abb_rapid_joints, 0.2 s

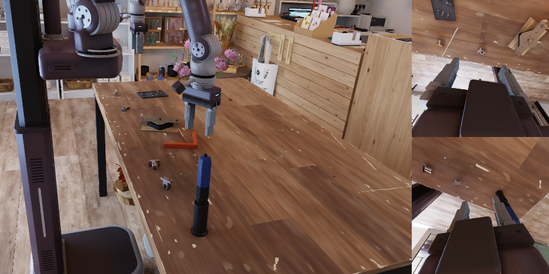R joints 49 28 27 102 2 22 -85, 297 -458 1011, 0 1 -100, 58 -82 -1, 56. L joints 41 18 27 113 0 23 -41, 302 399 1053, 0 -1 -100, 1 -100 1, 94. Torso joints 850. Base. Camera -76 -1390 1426, 36 84 -40, 93 -36 7
T_ROB_R: MoveAbsJ [49.0,28.5,27.4,102.4,1.5,22.0,-85.4], vmax, fine, tool0;
T_ROB_R: g_MoveTo 56.3;
T_ROB_L: MoveAbsJ [41.4,18.0,26.5,113.0,-0.1,22.5,-41.3], vmax, fine, tool0;
T_ROB_L: g_MoveTo 94.0;
Set_torso [850.3];
Set_base [0.0,0.0,0.0];

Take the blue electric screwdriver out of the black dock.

T_ROB_R: MoveAbsJ [55.5,32.1,23.6,95.5,-0.2,28.8,-105.0], vmax, fine, tool0;
T_ROB_L: MoveAbsJ [41.0,17.9,26.6,113.0,-1.4,22.4,-39.7], vmax, fine, tool0;
Set_base [0.0,0.1,0.0];
